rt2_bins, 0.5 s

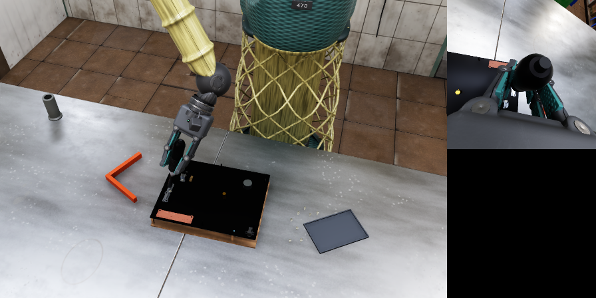R 712 -297 951, 55 -37 -75, -30 -92 24, 29. Base. Camera 1410 -81 1762, -68 -9 -73, -13 99 0

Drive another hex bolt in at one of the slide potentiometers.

0 129 155 157 146 122 146 255 128 128 128
